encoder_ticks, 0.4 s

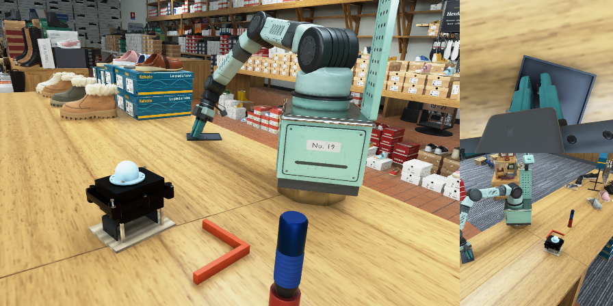R joints 60 75 24 69 3 41 -101, 464 -399 20, 29 30 -91, 72 -70 0, 13. Camera 81 870 389, 17 -93 -32, -98 -19 4
2735,2905,2316,2831,2079,2519,900,13

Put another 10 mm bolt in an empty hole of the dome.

2740,2868,2308,2852,2074,2530,910,17
